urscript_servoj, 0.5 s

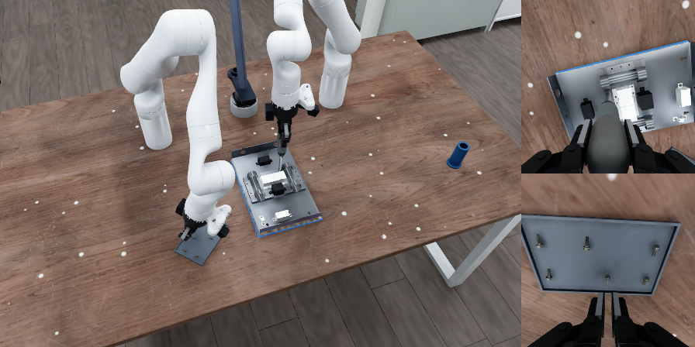R joints 22 45 19 97 -3 54 41, 481 -310 51, -21 -22 -95, 72 -70 0, 7. L joints 88 31 59 104 -30 62 -94, 340 16 185, 1 0 -100, 97 -24 1, 34. Camera 1131 -337 1096, -58 21 -78, 32 95 1
servoj([0.3868, 0.7905, 0.3359, 1.6850, -0.0506, 0.9443, 0.7184]) # right
rq_move(234) # right
servoj([1.5422, 0.5441, 1.0323, 1.8161, -0.5215, 1.0743, -1.6469]) # left
rq_move(153) # left

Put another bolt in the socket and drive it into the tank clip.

servoj([0.3868, 0.8004, 0.3314, 1.6927, -0.0496, 0.9237, 0.7212]) # right
rq_move(229) # right
servoj([1.5325, 0.5526, 1.0244, 1.8169, -0.5290, 1.0721, -1.6410]) # left
rq_move(254) # left
